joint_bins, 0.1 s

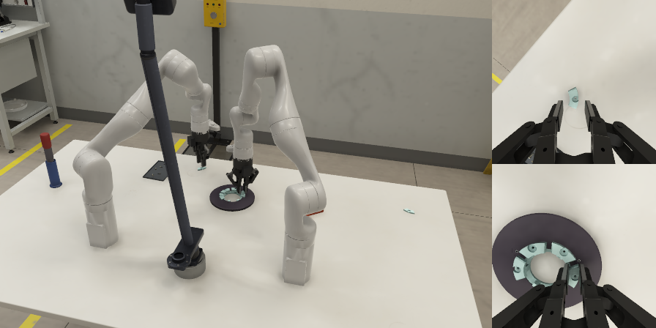R joints 39 42 6 101 -7 37 5, 446 -57 38, 0 1 -100, 56 -83 -1, 15. L joints 35 53 34 80 -33 56 49, 601 166 48, 0 0 -100, -68 -73 0, 34. Camera -1001 -411 991, 85 20 -49, 24 -97 2

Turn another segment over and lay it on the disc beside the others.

128 128 128 129 128 128 128 28 128 128 128 128 128 128 128 101
